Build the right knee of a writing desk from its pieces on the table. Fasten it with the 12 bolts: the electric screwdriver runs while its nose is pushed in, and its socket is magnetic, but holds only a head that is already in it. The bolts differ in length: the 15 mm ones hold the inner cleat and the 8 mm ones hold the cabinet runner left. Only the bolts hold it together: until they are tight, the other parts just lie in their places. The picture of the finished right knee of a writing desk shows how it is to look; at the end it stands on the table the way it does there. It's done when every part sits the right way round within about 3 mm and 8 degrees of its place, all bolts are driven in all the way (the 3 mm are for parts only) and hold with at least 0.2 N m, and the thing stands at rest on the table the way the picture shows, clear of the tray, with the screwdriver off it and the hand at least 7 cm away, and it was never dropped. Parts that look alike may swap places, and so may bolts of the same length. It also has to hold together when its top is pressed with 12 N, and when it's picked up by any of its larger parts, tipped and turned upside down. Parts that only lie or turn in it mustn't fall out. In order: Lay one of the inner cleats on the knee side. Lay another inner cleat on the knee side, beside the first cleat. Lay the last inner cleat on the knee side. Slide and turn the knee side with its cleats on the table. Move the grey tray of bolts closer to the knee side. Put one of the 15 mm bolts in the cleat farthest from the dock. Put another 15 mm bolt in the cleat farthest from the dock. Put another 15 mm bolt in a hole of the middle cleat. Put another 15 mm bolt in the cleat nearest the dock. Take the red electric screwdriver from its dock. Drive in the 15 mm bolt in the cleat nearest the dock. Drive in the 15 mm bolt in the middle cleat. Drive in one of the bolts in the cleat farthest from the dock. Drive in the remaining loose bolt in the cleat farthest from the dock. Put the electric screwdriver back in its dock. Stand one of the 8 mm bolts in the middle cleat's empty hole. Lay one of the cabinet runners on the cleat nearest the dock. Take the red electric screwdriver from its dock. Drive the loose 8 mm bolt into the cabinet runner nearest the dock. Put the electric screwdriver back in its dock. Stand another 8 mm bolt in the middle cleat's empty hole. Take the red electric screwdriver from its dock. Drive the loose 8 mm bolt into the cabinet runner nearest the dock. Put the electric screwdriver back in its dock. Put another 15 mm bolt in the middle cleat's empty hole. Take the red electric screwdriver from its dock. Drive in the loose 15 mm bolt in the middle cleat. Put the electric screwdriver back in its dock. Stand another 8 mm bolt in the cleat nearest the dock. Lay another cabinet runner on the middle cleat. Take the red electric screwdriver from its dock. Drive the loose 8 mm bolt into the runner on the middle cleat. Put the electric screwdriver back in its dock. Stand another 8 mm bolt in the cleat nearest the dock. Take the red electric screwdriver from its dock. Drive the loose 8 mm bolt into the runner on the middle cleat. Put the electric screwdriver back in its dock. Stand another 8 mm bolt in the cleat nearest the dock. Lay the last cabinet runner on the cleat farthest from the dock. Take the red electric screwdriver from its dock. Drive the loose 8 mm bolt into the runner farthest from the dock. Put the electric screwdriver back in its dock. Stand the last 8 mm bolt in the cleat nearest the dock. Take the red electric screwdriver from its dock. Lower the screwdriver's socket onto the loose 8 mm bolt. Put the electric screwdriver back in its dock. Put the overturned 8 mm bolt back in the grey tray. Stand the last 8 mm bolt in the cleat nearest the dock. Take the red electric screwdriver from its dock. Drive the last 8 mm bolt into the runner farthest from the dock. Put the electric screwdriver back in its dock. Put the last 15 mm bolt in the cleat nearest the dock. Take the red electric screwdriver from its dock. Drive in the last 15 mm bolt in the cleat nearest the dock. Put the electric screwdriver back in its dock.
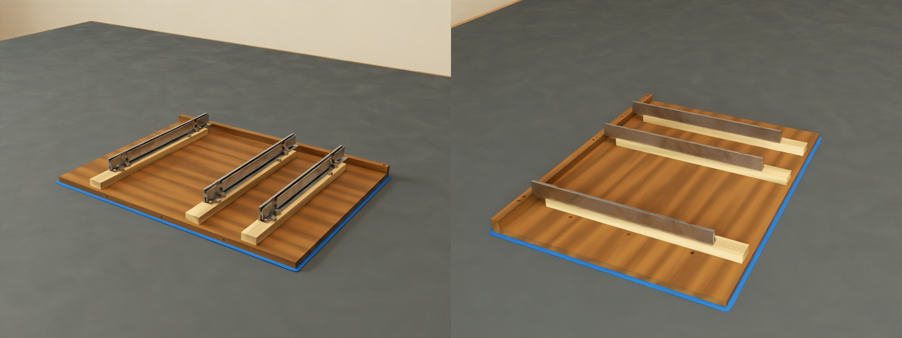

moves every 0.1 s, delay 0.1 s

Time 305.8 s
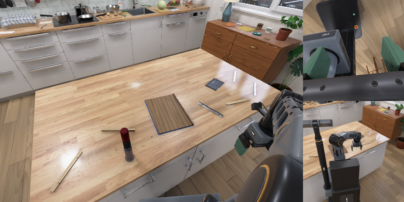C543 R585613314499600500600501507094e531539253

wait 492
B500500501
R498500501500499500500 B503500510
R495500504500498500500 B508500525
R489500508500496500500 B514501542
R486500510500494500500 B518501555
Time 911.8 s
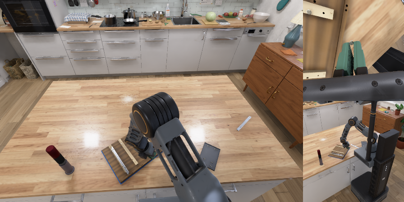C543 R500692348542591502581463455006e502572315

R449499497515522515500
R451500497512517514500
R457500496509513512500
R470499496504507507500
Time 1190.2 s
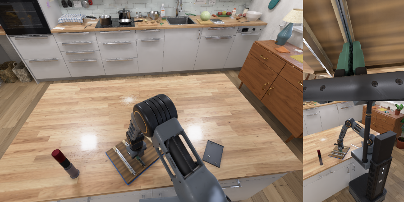C543 R480701352499600499575502566004e502577320

hold
hold
hold
hold
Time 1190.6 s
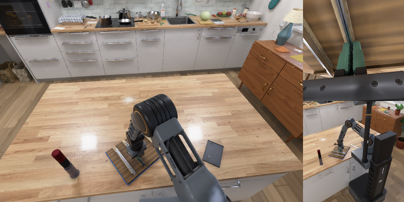C543 R480701352499600499575502566004e502577320

hold
hold
hold
hold
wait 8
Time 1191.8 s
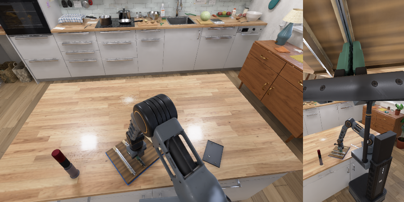C543 R480701352499600499575502566004e502577320

hold
hold
hold
hold
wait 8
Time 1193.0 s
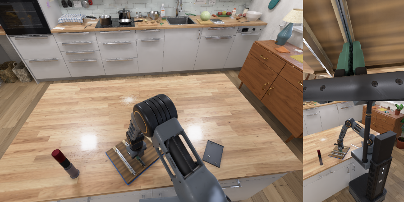C543 R480701352499600499575502566004e502577320

hold
hold
hold
hold
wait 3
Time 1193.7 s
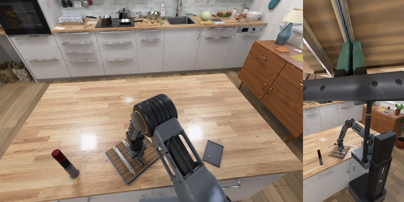C543 R480701352499600499575502566004e502577320

hold
hold
hold
R500503500
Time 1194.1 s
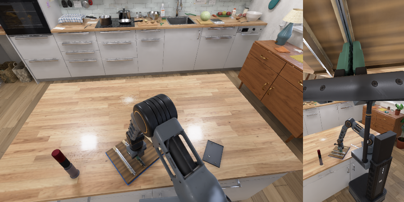C543 R480701352499600499575502566004e502577320

R501502500
R501501500
hold
hold
hold
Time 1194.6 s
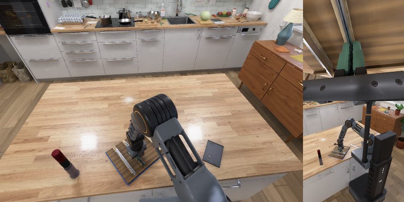C543 R480701352499600499575502566004e502576319

hold
hold
hold
R500501500500500500515
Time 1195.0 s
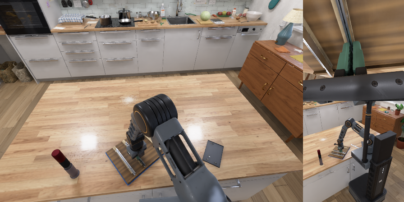C543 R480701352499600499575502566004e502576319

R500501500500500500505
hold
hold
hold
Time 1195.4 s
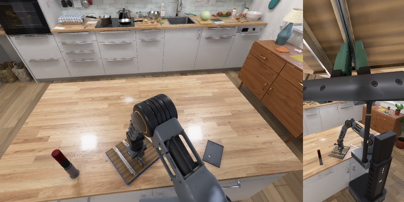C543 R480701352499600499575502566008e502577319

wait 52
R500500500500500500506
hold
hold
hold
hold
hold
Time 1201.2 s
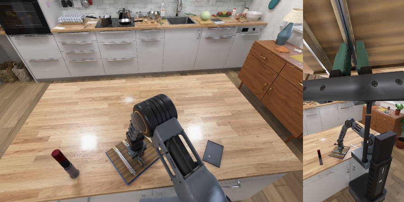C543 R480701352499600499575501566014e502577319

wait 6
R500495500
R500488500
R498480497
R493475491
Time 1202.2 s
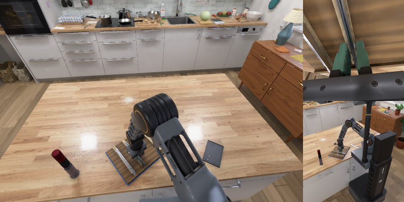C543 R480699352499600499575501566014e503575318

R486478483
R480486475
R480494475
R485497482
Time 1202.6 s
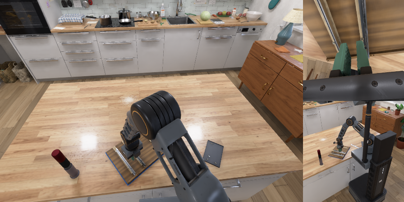C543 R474690345499600499575501566014e502568311

R492499490
hold
hold
hold
